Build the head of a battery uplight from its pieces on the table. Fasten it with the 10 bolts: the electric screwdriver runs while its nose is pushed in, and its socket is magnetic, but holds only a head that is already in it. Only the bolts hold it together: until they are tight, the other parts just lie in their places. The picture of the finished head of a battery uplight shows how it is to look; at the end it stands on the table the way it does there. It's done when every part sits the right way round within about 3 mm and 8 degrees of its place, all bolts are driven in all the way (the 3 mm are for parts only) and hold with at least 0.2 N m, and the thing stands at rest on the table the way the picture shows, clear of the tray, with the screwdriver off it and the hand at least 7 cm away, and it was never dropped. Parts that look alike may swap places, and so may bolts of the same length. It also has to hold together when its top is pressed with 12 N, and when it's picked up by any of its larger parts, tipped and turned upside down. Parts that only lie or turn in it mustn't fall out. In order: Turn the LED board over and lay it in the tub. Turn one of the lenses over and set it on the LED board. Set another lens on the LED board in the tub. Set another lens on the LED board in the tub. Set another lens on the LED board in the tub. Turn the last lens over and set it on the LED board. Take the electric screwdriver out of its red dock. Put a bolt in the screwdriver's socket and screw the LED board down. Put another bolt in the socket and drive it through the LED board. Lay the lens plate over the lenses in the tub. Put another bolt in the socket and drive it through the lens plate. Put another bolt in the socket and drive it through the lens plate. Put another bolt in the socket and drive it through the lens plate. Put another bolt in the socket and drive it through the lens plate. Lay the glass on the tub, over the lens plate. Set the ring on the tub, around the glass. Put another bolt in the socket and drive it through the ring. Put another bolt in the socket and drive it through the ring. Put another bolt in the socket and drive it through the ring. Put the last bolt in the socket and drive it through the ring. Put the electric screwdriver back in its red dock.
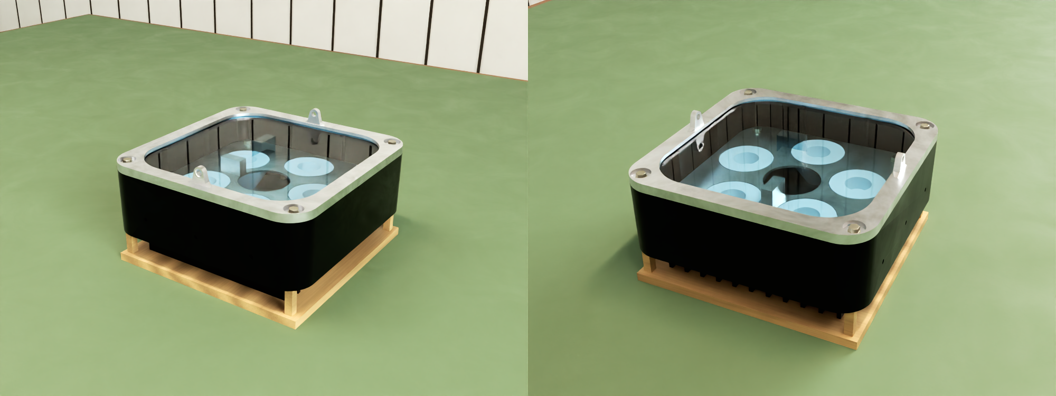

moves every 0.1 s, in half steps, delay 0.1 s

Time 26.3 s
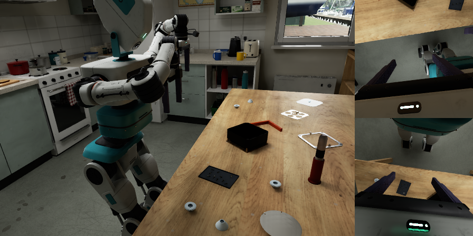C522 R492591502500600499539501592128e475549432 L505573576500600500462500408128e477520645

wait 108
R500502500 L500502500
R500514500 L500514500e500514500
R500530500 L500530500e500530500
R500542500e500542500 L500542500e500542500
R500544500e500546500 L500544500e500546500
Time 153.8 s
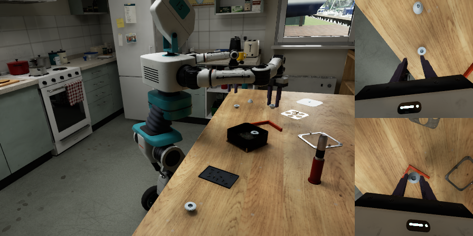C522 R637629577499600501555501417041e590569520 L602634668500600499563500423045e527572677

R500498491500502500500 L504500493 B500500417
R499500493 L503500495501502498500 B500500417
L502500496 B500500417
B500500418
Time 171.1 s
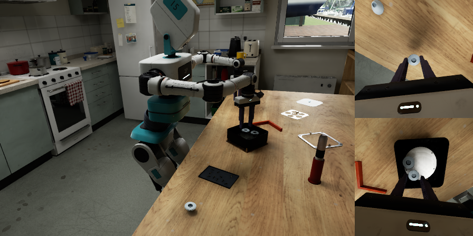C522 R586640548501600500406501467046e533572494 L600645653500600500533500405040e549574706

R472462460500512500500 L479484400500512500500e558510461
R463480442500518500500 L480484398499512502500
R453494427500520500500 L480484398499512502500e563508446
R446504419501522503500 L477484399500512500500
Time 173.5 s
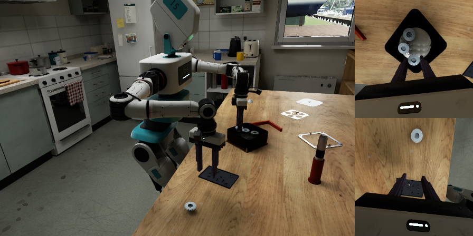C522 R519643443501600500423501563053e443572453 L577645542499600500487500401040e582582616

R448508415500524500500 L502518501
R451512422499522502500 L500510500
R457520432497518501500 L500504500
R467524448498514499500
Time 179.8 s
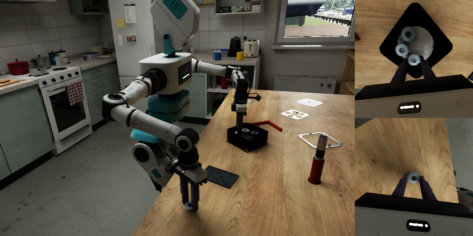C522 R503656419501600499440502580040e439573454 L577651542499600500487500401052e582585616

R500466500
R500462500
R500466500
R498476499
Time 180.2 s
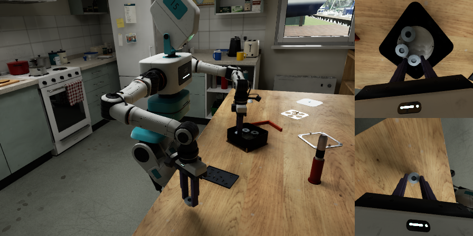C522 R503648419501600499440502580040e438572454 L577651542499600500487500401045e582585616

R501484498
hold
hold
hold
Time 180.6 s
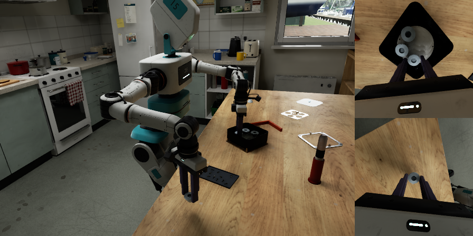C522 R503646419501600499440502580040e438572454 L577651542499600500487500401045e582585616

hold
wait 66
R499500502500498500500
R504498509500492500500 L500494500
R513496518500482500500 L500488500
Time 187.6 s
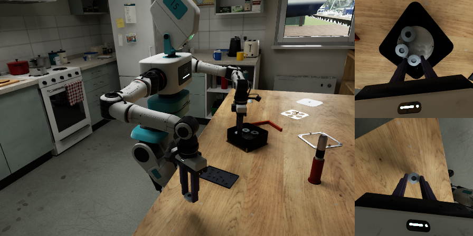C522 R504646420501600499438502578040e438572454 L577651542499600500487500401045e582585616

R525492534500468500500 L500476500
R534490550500454500500 L499462502
R545488565500440500500 L502448505
R552486576500430500500 L504444514500496500500
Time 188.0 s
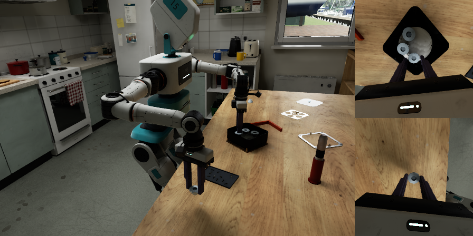C522 R511643430501600499415502553040e440572454 L577643542499600500487500401045e582581617

R555486580500426500500 L513452530500490500500
R554486581502424501500 L520466552500486500500
R556488582502424501500 L527482572500480500500
R555488584500426500500 L533496586500474500500e514496585
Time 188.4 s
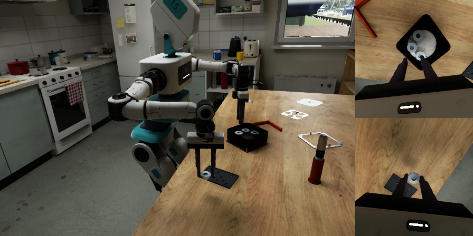C522 R522641447501600499400501498040e448574452 L581635553500600499498499400045e585578627

R555488584500426500500e554500493 L535504591502472501500
R556488582500424500500 L534506593502472501500e501504591
R558486581501424498500e568498496 L536508597500474500500
R557484580502426501500 L539510601502474501505
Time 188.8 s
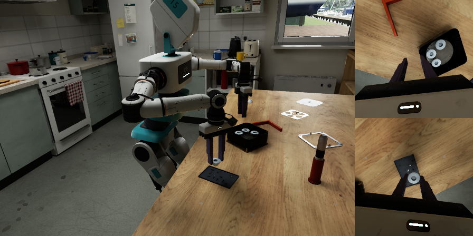C522 R535638465501600500418501443040e462574450 L589636574500600499519499402045e586579648

R557480580500426500500 L540506599502472501500
R554486581500426500500 L537508595502472501503
R554484581501424498500 L536508594500472500500
R556484582503424499500e584492518 L536508594500472500500
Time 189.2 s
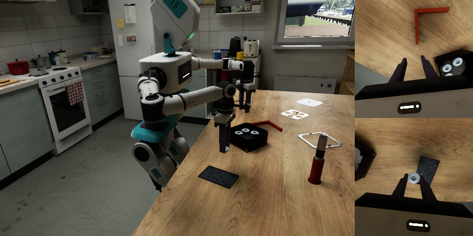C522 R547634483501600500462501407040e480575452 L597638595500600499539499408048e580579668

R557484580500426500500 L537508595502472501500e467496573
R557484580500426500500 L541508597502472501500
R556488582500424500500 L541506597500472500500
R557494583501424498500 L535510599500474500506
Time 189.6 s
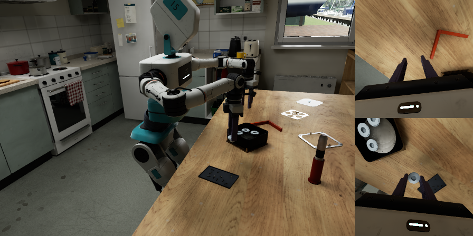C522 R560631501500600501519501402040e499573459 L606640617500600499558499419048e572579684

R558494581501426498500 L535508596502474501500
R555494580501426498500 L534508593503472499504
R551502578501428498500 L535510591501472498500
R547510573501432498500 L537512592500472500500e469488533
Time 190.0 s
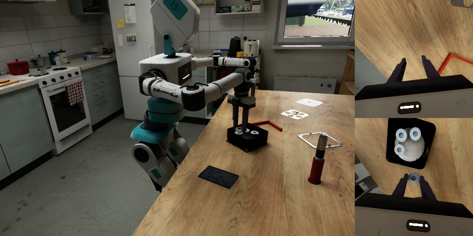C522 R573630519500600501569501428040e516572471 L613642638500600499574500432054e564578694

R538526557500444500500 L537510595500472500500
R527538539500460500500 L536506597501472498500
R515546522501476498500 L538506598503472499500
R507550508501488498500 L538508598502474501500
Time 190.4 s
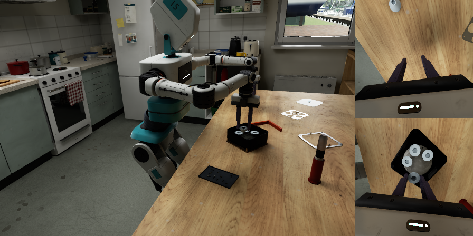C522 R579638528499600500589501454040e523576478 L621643659500600499587500450052e558576699

R504544502 L537508595500474500500
R501534503 L537506595501472498503
R500522500 L537508595501472498500
R500514500 L537510595501472498500
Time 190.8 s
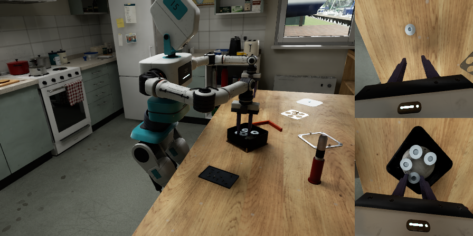C522 R580646529499600501589501455040e523580479 L629645681499600498595500469052e557576700

R500506500 L535514587503476499500
R500502500 L530518575503480499500
L522524553501484498500
L513528534501490498500e510500490
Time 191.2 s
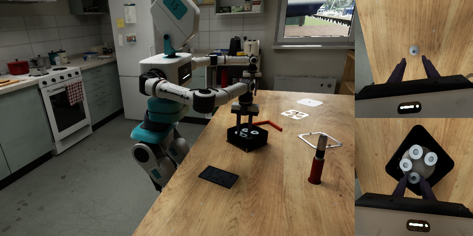C522 R580647529499600501589501455040e523580479 L636649697500600498599500485055e561578697

L507524517503496499500
L503516504
L501510498
hold
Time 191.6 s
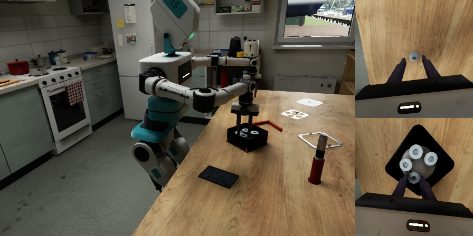C522 R580647529499600501589501455040e523579479 L636653699500600499599500487055e562578696

L500500500
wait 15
R500504500 L500506500
R499506497 L500512500
R498510499 L501522498
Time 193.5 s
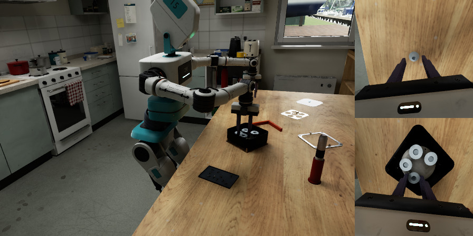C522 R580647529499600501589501455040e523580479 L636654699500600500599500487055e562579696

R498510499 L499528497
R500508500 L498530499500498500500
R500506500 L500526500
L500520500
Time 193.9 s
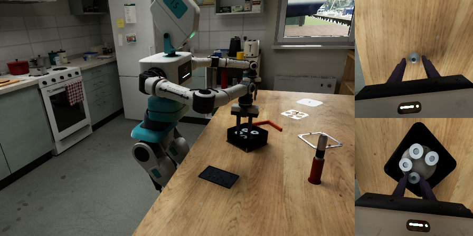C522 R579649528499600501589501455040e523580479 L636660699500600499599500487055e562581695

L502514501
L502510501
L500506500
hold
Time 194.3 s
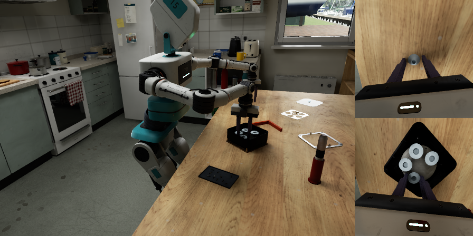C522 R579649528499600501589501455040e523580479 L636663699500600499599500488055e563581694

L500502500
L500502500500500500460
L500502500500500500460
L500502500500500500460
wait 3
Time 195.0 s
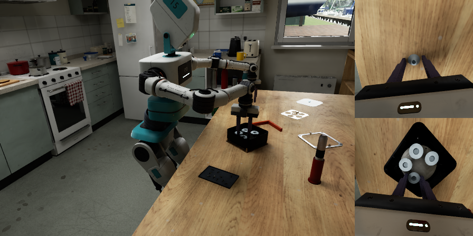C522 R579649528500600501589501455040e523580479 L636663699500600500599500487055e563582694

hold
L503502499499500497460
hold
hold
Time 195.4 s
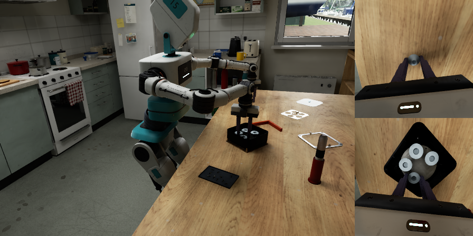C522 R579649528500600501589501455040e523580479 L636663699501600499599499488040e562581695

hold
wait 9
R500504500500498500515
R500504500500498500505 L503498499
R500504500500500500500 L503494499
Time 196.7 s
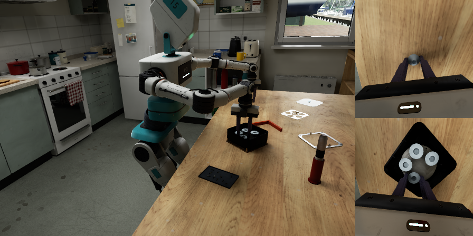C522 R579649528500600501590501456040e523580479 L637663699501600499599499487040e562581695

L499482502
L499470502
L500464500
L500464500
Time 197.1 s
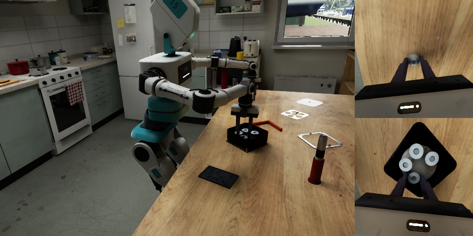C522 R579649528499600501590501456045e523581479 L637657699501600499599499487040e561580696

L499468502
L500476500
L501488498
L500496500
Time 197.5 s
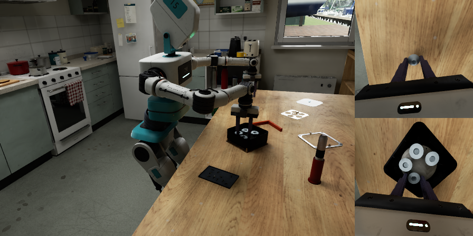C522 R579649528500600501590501456045e523581479 L637652699501600499599499488040e561578696

hold
hold
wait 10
R500496500 L496498491497502501500
R501488498 L492496477494502503500
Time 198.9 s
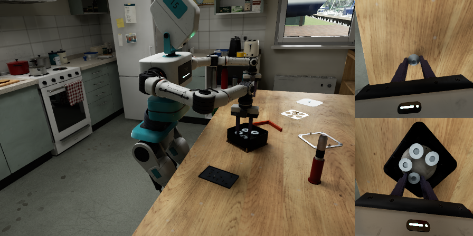C522 R579649528500600501590501456045e522580479 L636652698501600498599499487040e561578697

R499474497 L483490457488504505500
R498462499500500500504 L475486437483506507500
R496448503503504499500 L468482421477508508500
R496440503508506498500 L463480408474510511500
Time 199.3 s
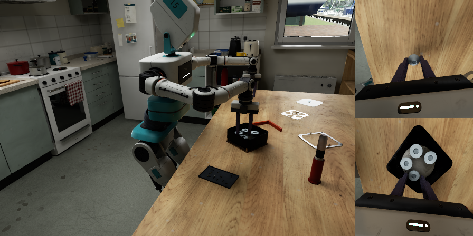C522 R579641528500600501589501454045e522577478 L631649685496599487598502483040e559578698

R495444504516514495500 L458478400472510510500
R494454503526522494500 L458476398470508509500
R490464506539530491500 L458474398470508509500e492494507
R489474508549536490500 L459474399470510509500
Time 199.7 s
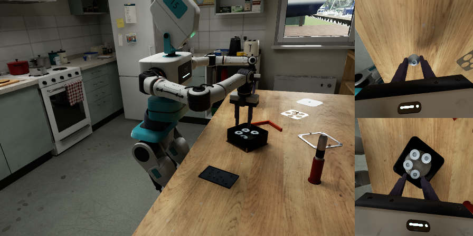C522 R577630529507598520581506442049e514576469 L622644663488594467597504475040e557577700

R488478509554538493500 L459474399470510509500
R488476509556538498505 L459474399468508508500
R489474508556536501500 L457472399468508508500
R487474507558532502504 L454472400469508506500
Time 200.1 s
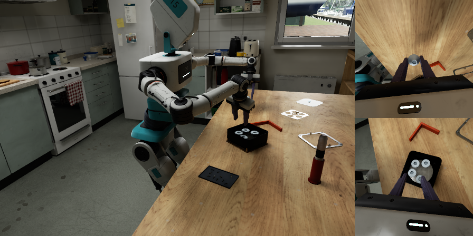C522 R574625530521581554562532428049e496584459 L613638640480583448595503468040e556578701

R486474506561530505500 L456472401469508506500
R485472503561528508504 L459472403469506506500
R486470504562524511500 L464472403469506506500e506504497
R486470504563520514500 L465472404469506504500
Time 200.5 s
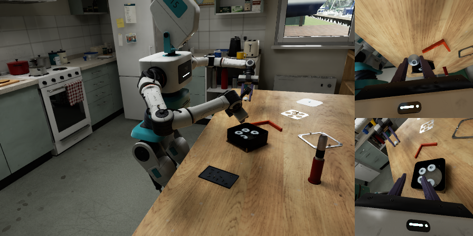C522 R571620531532551580544566440053e479593455 L603632618473569433593499462040e556579700

R486470501564516516500 L465470404469506504500
R484466500562514515500 L462470407469506504500
R488470505558510515500 L462470407469506504500
R493476510550506513500 L461472408469506504500
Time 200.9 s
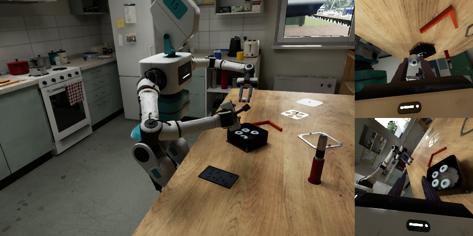C522 R568613532537515592529592473055e469601457 L595625597468551420591492459040e559583698

R499484522535502510500 L460472406469504504500
R504490534522500505500 L461470404469502504500e516522479
R510494537512500502504 L461472404470502502500
R512500536 L462472402470504502500
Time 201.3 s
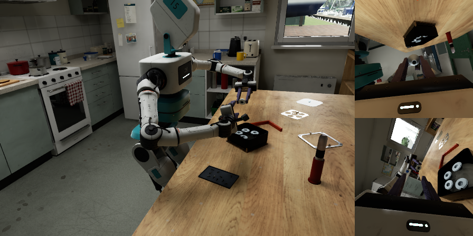C522 R568611538538499593524597491055e470607460 L586619576465530412590484459040e562588693

R512502529 L461472404470502502500e516564458
R508498518 L459474407470500502500e504582454
R504498509500500500497 L462476418471500503500e497584451
L470478429476500503500e494576449
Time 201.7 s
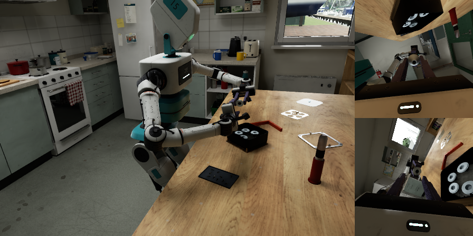C522 R570611543538498593524597492059e473609461 L578613556463509408589477461040e564604683

L480484448481500501500
L486488467488500501500
L493494483
L497498494498500499500
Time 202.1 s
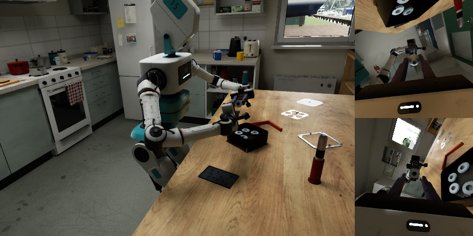C522 R570611543538498593524597492056e473609461 L574610547462500407590474464040e564612676

hold
hold
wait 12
R501500503
R502500508
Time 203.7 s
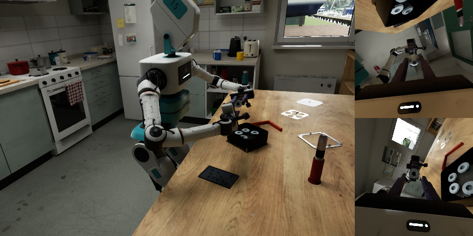C522 R570611543538498593524597492056e473609461 L574610547462500407589473464040e564612676

R508498515498500499500
R510498519
R510498519
R507500517
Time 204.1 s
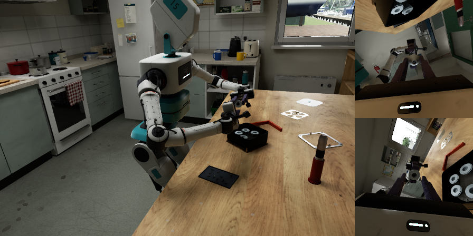C522 R572611547538499593525596491056e476610462 L574610547462500407589473464040e564612676

R505500512
R503500506
hold
hold
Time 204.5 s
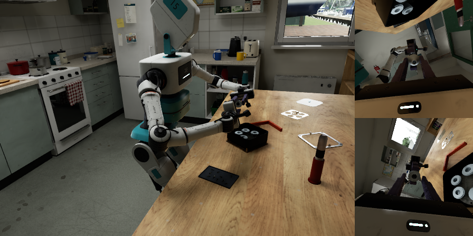C522 R573611548538499593525596491056e477610462 L574610547462500407589473464040e564612676

R500500500499500502460
R500500500499500502460
R500500500500500500460
hold
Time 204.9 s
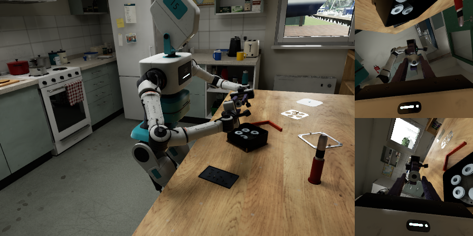C522 R573611548538500593524597491041e477610462 L574610547462500407589473464040e564612676

R500498500500500500460
hold
hold
R500500500
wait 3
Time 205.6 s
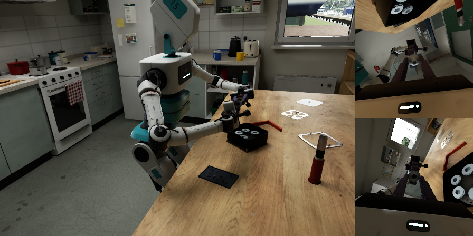C522 R573611548538500593524597490040e477610462 L574610547462499407589473464040e564612676

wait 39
L500500500500500500514
hold
hold
hold
hold
hold
